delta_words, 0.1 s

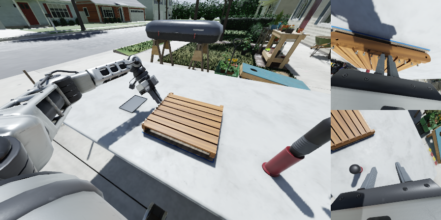R 428 102 197, 3 78 62, 66 -48 58, 52. L -32 334 473, 55 79 -27, 44 0 90, 8. Base. Head 28 40. Camera 403, 0 64 76, 100 0 0

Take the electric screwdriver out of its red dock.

R right 0 L right 1 up 8 open 13 E499500
